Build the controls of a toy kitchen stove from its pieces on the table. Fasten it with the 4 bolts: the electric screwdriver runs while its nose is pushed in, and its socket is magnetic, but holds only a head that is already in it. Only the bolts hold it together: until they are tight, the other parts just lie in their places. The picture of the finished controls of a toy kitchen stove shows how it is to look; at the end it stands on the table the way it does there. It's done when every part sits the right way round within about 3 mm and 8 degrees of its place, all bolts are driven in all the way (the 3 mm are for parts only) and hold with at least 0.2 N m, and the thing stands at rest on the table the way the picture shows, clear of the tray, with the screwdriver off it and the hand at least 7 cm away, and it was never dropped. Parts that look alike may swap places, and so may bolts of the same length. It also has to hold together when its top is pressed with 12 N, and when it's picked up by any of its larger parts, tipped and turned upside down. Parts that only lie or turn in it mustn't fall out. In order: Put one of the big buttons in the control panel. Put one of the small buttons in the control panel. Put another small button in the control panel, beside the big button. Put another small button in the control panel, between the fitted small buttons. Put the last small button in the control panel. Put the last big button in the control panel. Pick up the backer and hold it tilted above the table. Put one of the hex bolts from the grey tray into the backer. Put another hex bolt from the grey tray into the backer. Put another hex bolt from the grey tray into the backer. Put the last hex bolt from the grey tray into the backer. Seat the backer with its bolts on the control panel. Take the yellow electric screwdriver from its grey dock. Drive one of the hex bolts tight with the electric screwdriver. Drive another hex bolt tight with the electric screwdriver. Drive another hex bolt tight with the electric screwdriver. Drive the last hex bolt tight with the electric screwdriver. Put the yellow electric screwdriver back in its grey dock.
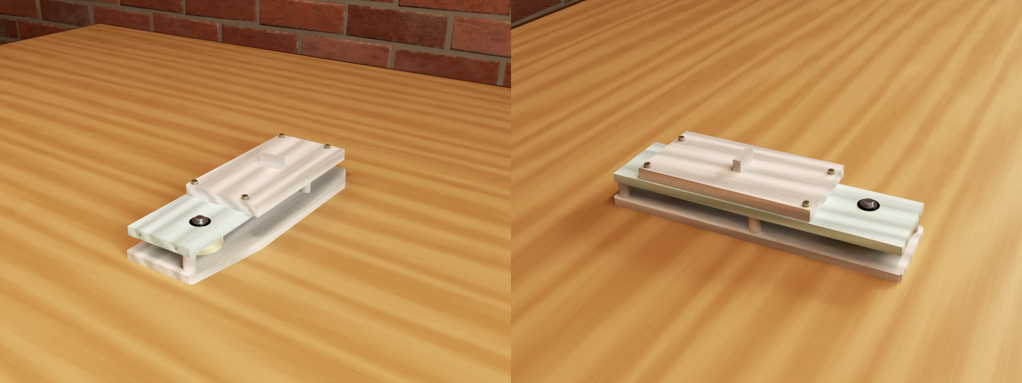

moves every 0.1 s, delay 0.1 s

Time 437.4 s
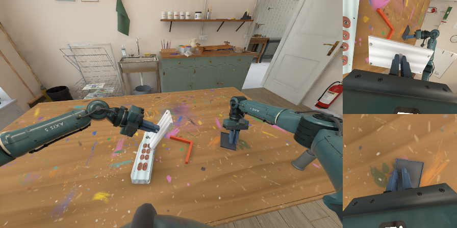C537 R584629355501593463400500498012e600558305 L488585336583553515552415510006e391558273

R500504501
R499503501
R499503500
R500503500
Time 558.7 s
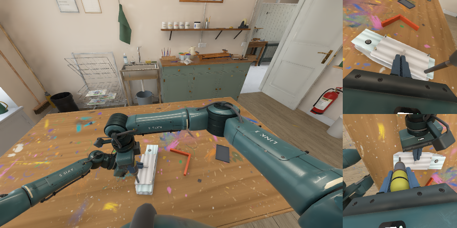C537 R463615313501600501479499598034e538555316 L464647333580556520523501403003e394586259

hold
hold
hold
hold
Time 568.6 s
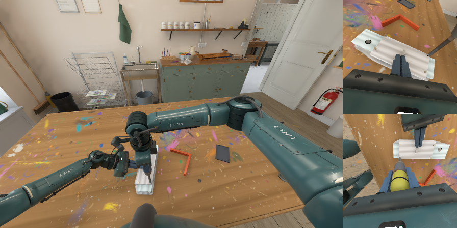C537 R478613313500600500478500598034e553552319 L464647333580556520523501403003e394586260

hold
R499503500
hold
R500504499
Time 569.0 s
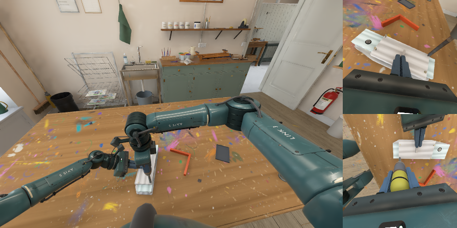C537 R478613313501600501478499598034e552552319 L464647333580556520523501403003e394586259

hold
R500504500
R500504501
hold
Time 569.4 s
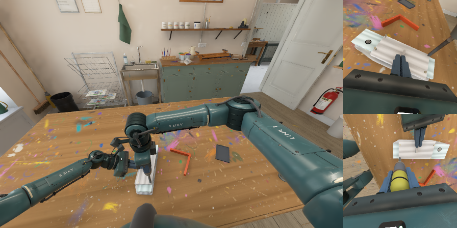C537 R478613313500600501478499598034e552552319 L464647333580556520523501403003e394586259

hold
hold
hold
hold
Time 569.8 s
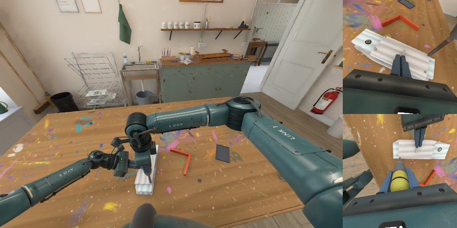C537 R478614313500600501478499598034e552552319 L464647333580556520523501403003e394586259

Re501507499
R500504500
hold
R500504501
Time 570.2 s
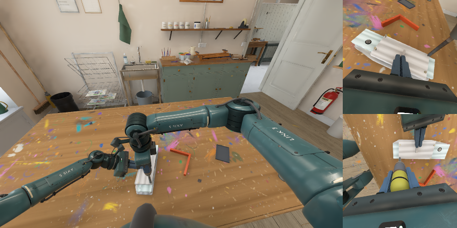C537 R478614313500600501478499598034e552553319 L464647333580556520523501403003e394586259

hold
hold
R500504500
R500505500
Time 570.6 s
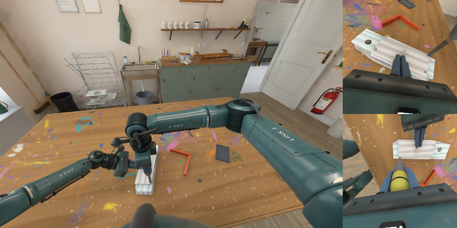C537 R478614313500600501478499598034e552553319 L464647333580556520523501403003e394586260

hold
hold
hold
hold
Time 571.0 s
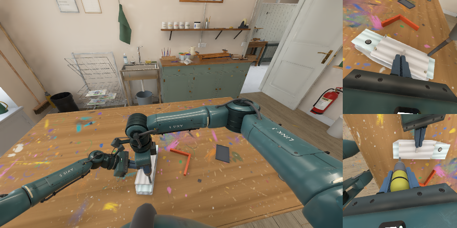C537 R478614313500600501478499598034e552554319 L464647333580556520523501403003e394586260

hold
hold
hold
R500505500
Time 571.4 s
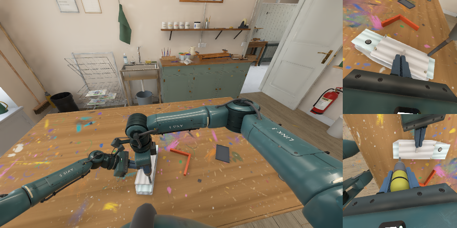C537 R478614313500600501478499598034e552554319 L464647333580556520523501403003e394586260

hold
hold
hold
hold
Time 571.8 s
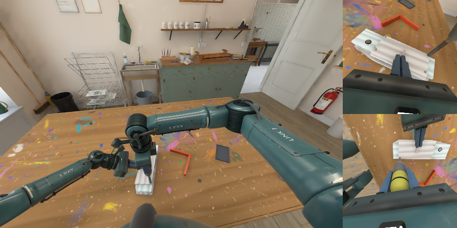C537 R478615313500600501479499598034e552554319 L464647333580556520523501403003e394586260

hold
hold
R500505501
hold
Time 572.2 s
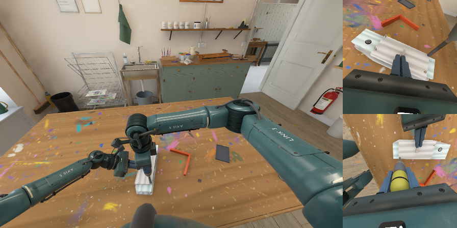C537 R478615313500600501478499598034e552554319 L464647333580556520523501403003e394586260

hold
R500504500
hold
hold
